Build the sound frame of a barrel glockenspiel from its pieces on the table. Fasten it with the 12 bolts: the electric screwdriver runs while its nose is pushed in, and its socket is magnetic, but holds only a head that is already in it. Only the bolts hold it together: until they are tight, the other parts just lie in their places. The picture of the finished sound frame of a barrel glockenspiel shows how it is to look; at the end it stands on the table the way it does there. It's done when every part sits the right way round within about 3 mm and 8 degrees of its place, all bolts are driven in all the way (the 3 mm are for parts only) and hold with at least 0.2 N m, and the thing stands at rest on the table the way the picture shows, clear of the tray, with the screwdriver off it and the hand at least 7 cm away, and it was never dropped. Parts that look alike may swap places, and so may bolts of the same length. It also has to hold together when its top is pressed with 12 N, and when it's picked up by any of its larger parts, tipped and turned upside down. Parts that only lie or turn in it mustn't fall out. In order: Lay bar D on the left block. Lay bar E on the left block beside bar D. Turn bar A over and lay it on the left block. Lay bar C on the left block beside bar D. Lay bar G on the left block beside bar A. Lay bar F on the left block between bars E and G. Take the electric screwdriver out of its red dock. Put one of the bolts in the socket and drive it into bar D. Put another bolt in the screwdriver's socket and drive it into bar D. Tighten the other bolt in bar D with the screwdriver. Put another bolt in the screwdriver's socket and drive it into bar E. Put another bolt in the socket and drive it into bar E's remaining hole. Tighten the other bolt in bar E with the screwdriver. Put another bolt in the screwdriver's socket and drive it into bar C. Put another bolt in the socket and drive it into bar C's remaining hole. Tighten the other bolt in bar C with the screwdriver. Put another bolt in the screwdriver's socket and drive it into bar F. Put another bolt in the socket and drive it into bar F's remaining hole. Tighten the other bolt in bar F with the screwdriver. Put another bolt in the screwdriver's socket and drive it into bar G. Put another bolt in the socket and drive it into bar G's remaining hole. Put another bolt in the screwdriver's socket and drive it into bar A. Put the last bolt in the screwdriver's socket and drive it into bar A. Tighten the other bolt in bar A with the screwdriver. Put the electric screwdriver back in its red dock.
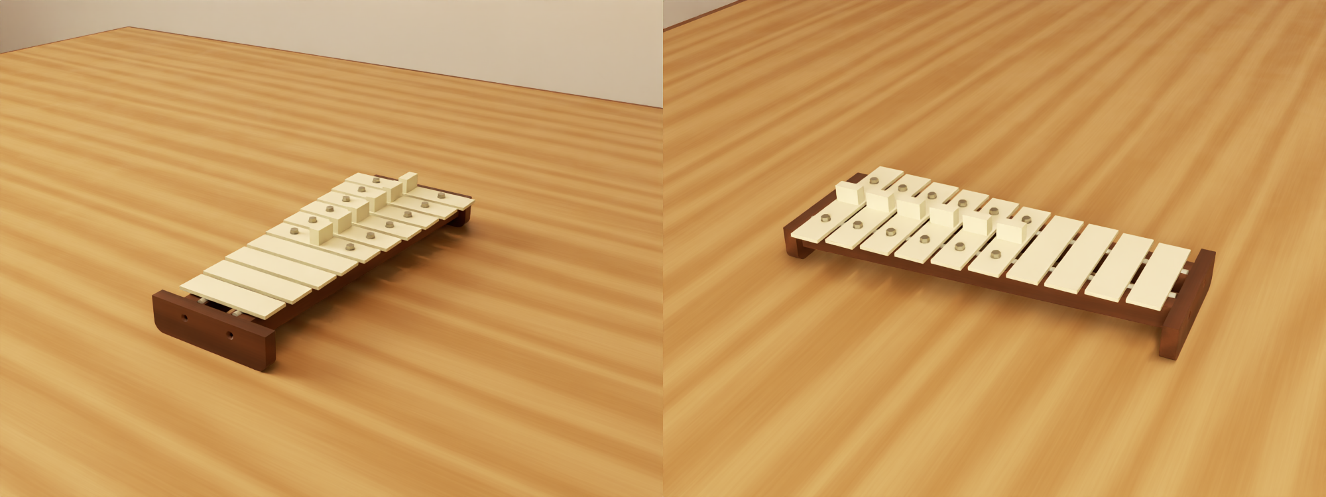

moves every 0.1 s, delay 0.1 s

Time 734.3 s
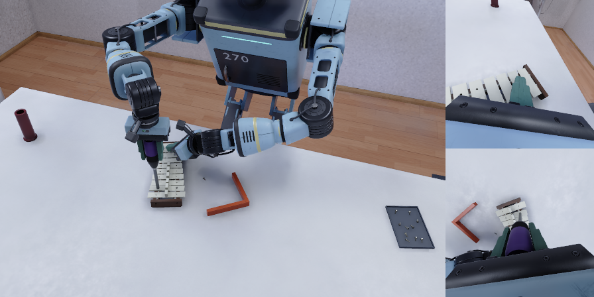C542 R453702463500600499400500507037e425653534 L457733508429553547555500583000e570683485

hold
hold
hold
hold
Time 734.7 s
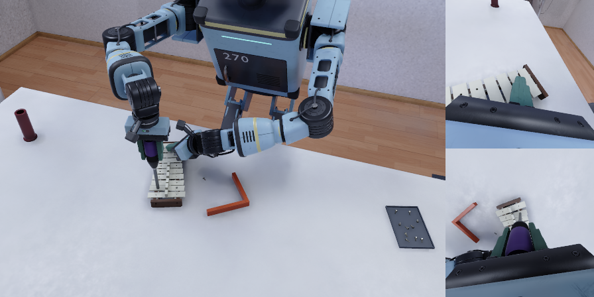C542 R453702463500600499400500507037e425653534 L457733508429553547555500583000e570683485

hold
hold
hold
hold
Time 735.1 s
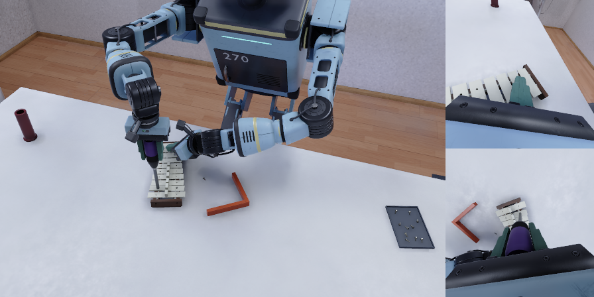C542 R453702463500600499400500507037e425653534 L457733508429553547555500583000e570683485

hold
hold
hold
hold
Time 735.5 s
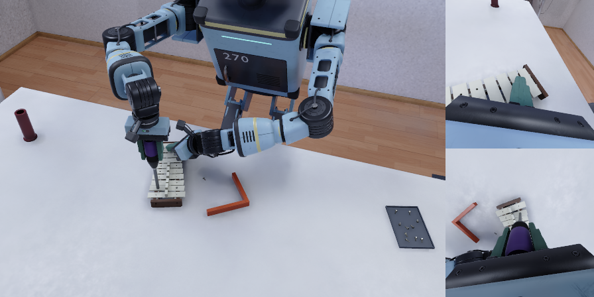C542 R453702463500600499400500507037e425653534 L457733508429553547555500583000e570683485

hold
hold
hold
hold
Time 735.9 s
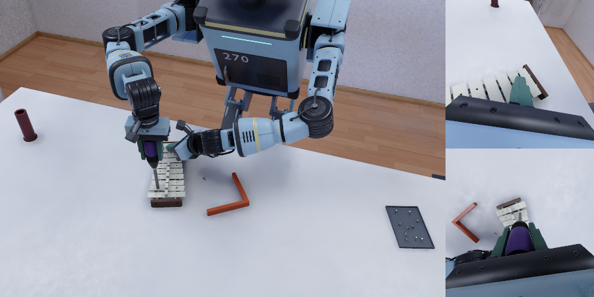C542 R453702463500600499400500507037e425653534 L457733508429553547555500583000e570683485

hold
hold
hold
hold
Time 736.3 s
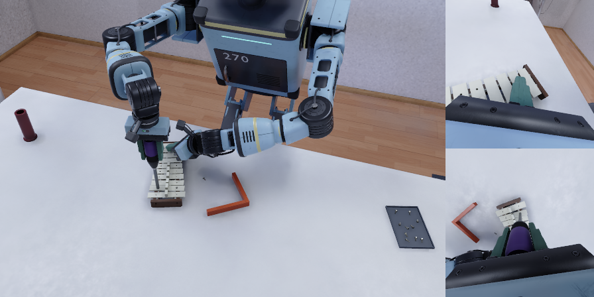C542 R453702463500600499400500507037e425653534 L457733508429553547555500583000e570683485

hold
hold
hold
hold
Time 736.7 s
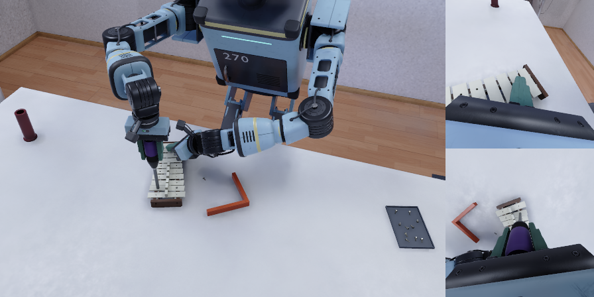C542 R453702463500600499400500507037e425653534 L457733508429553547555500583000e570683485

hold
hold
hold
hold
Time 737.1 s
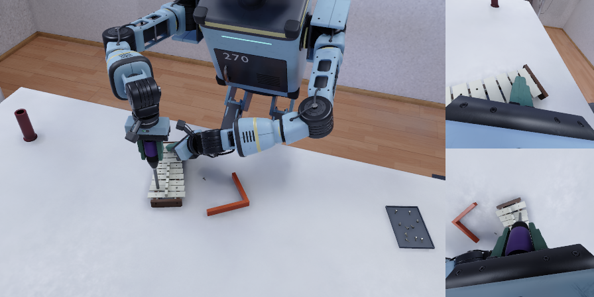C542 R453702463500600499400500507037e425653534 L457733508429553547555500583000e570683485

hold
hold
hold
hold
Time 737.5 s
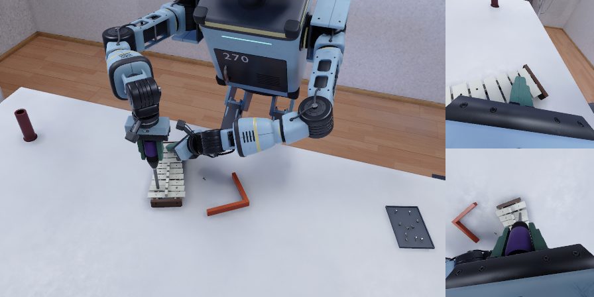C542 R453702463500600499400500507037e425653534 L457733508429553547555500583000e570683485

hold
hold
hold
hold
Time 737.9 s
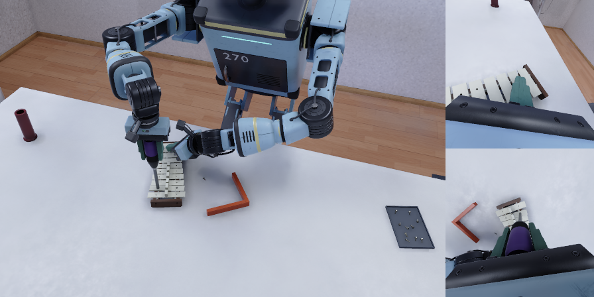C542 R453702463500600499400500507037e425653534 L457733508429553547555500583000e570683485

hold
hold
hold
hold
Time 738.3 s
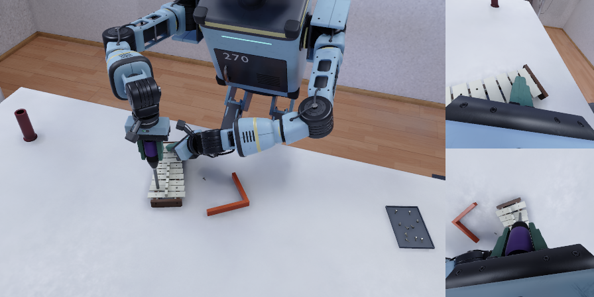C542 R453702463500600499400500507037e425653534 L457733508429553547555500583000e570683485

hold
hold
hold
hold
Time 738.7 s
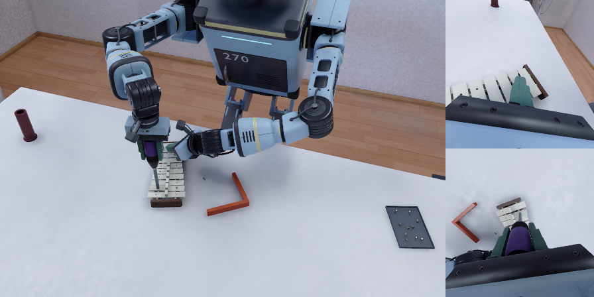C542 R453702463500600499400500507037e425653534 L457733508429553547555500583000e570683485

hold
hold
hold
hold
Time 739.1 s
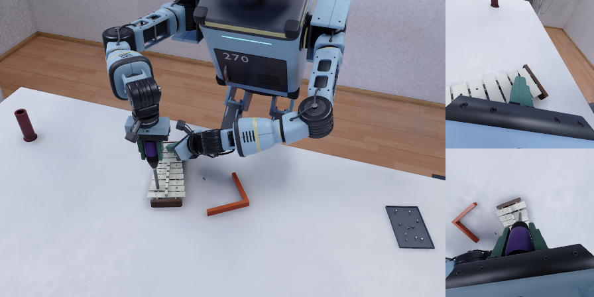C542 R453702463500600499400500507037e425653534 L457733508429553547555500583000e570683485

hold
hold
hold
hold
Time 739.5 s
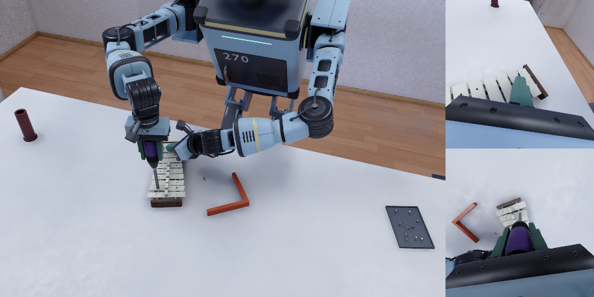C542 R453702463500600499400500507037e425653534 L457733508429553547555500583000e570683485

R498507500
R498508500
hold
hold
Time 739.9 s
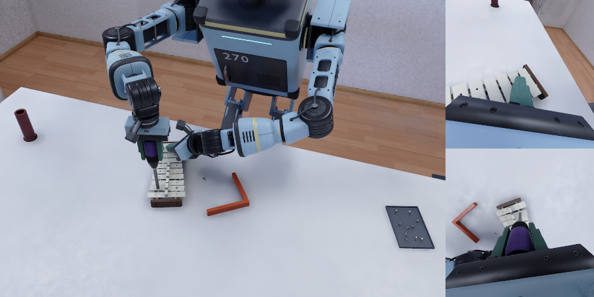C542 R453702463500600499400500507037e425653534 L457733508429553547555500583000e570683485

hold
hold
hold
hold
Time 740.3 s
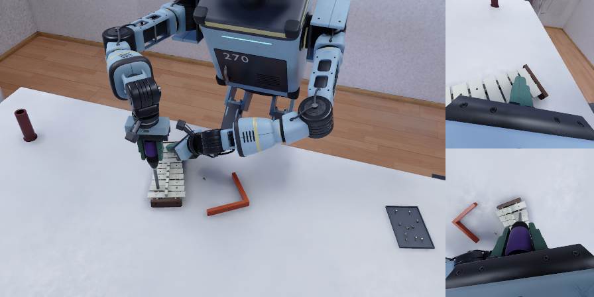C542 R453702463500600499400500507037e425653534 L457733508429553547555500583000e570683485

hold
hold
hold
hold
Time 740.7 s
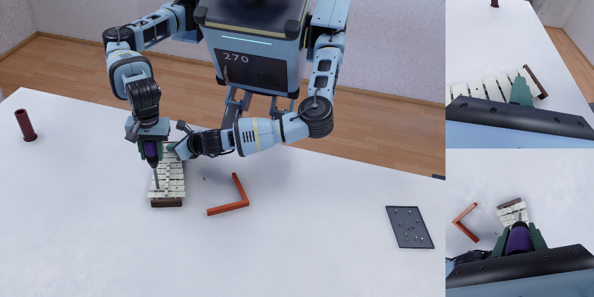C542 R453702463500600499400500507037e425653534 L457733508429553547555500583000e570683485

hold
hold
hold
hold
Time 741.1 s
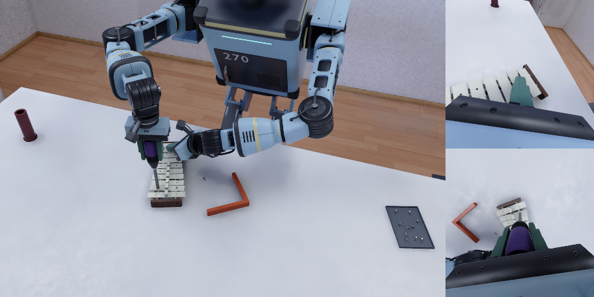C542 R453702463500600499400500507037e425653534 L457733508429553547555500583000e570683485

hold
hold
hold
hold
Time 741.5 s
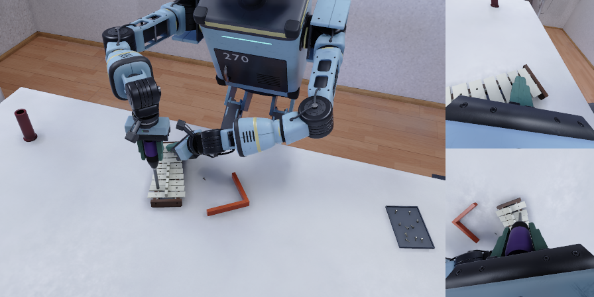C542 R453702463500600499400500507037e425653534 L457733508429553547555500583000e570683485

hold
hold
hold
hold
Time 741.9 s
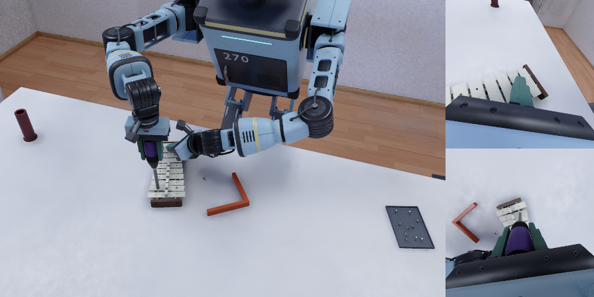C542 R453702463500600499400500507037e425653534 L457733508429553547555500583000e570683485

hold
hold
hold
hold
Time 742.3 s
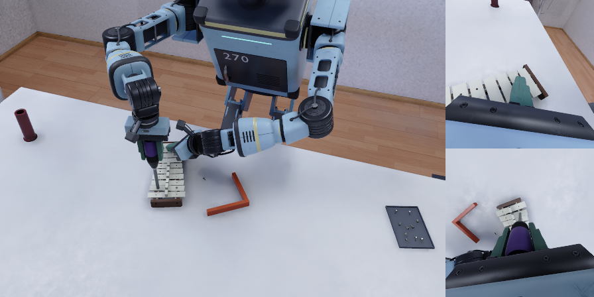C542 R453702463500600499400500507037e425653534 L457733508429553547555500583000e570683485

hold
hold
hold
hold
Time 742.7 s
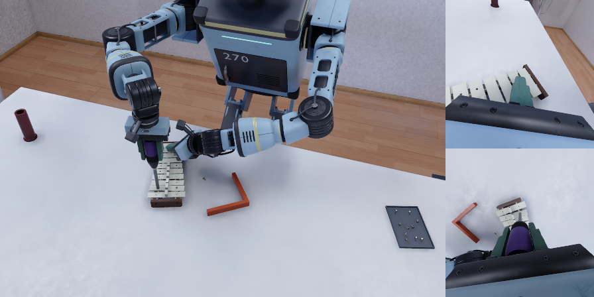C542 R453702463500600499400500507037e425653534 L457733508429553547555500583000e570683485

hold
hold
hold
hold
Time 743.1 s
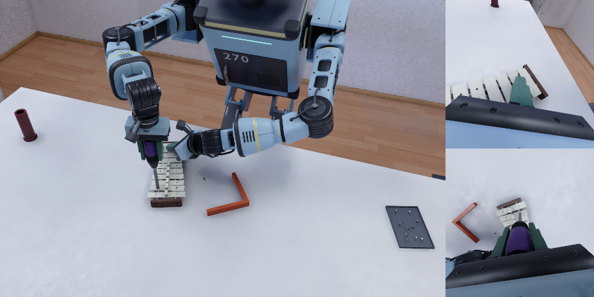C542 R453702463500600499400500507037e425653534 L457733508429553547555500583000e570683485

hold
hold
hold
hold
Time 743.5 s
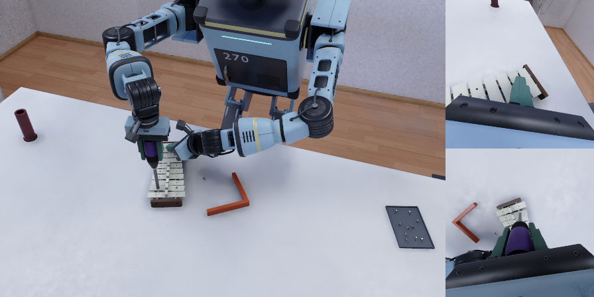C542 R453702463500600499400500507037e425653534 L457733508429553547555500583000e570683485

hold
hold
hold
hold
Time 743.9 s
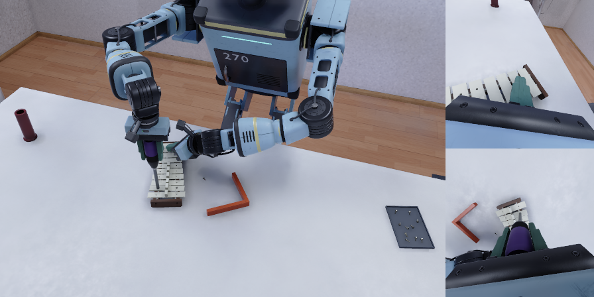C542 R453702463500600499400500507037e425653534 L457733508429553547555500583000e570683485

hold
hold
hold
hold
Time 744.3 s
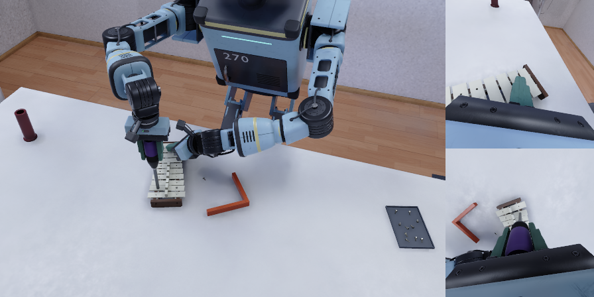C542 R453702463500600499400500507037e425653534 L457733508429553547555500583000e570683485

hold
hold
hold
hold
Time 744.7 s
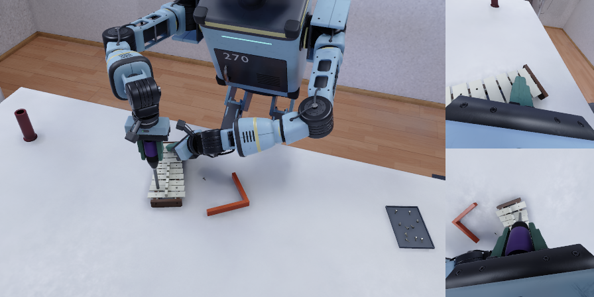C542 R453702463500600499400500507037e425653534 L457733508429553547555500583000e570683485

hold
hold
hold
hold
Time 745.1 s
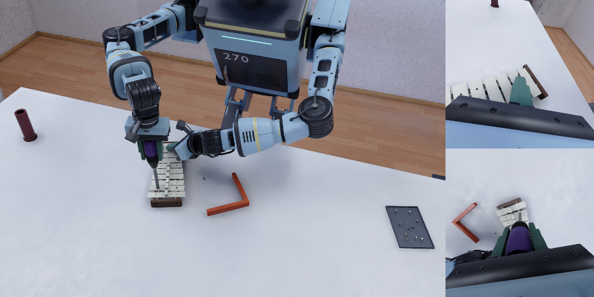C542 R453702463500600499400500507037e425653534 L457733508429553547555500583000e570683485

hold
hold
hold
hold
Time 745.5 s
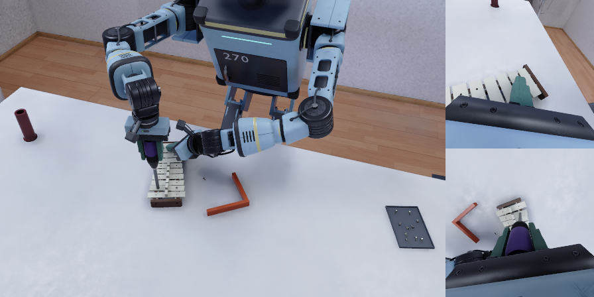C542 R453702463500600499400500507037e425653534 L457733508429553547555500583000e570683485

hold
hold
hold
hold
